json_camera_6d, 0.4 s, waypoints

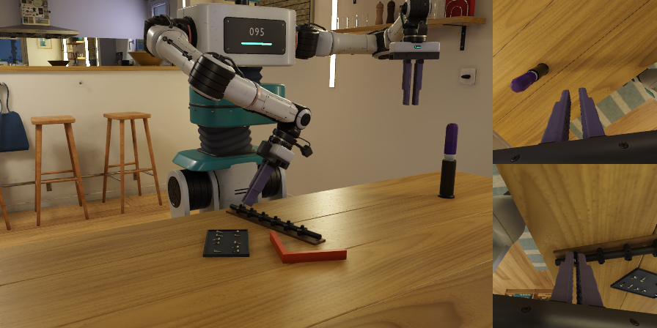R 6 97 1215, -50 87 0, 29 17 -94, 6. L 480 -184 1335, 0 98 20, -100 1 -2, 15. Base. Camera 379, 0 -98 -20
{"right": {"position": [0.006, 0.097, 1.215], "rotation": [0.818, 0.465, 0.338, 0.293, 0.169, -0.941], "gripper": 0.006}, "left": {"position": [0.480, -0.184, 1.335], "rotation": [0.021, 0.201, -0.979, -1.000, 0.009, -0.020], "gripper": 0.015}, "base": [0.000, 0.000, 0.000]}

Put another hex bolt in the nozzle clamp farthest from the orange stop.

{"right": {"position": [0.006, 0.100, 1.216], "rotation": [0.818, 0.465, 0.338, 0.293, 0.168, -0.941], "gripper": 0.000}, "left": {"position": [0.479, -0.184, 1.335], "rotation": [0.022, 0.201, -0.979, -1.000, 0.009, -0.020], "gripper": 0.015}, "base": [0.000, 0.000, 0.000]}
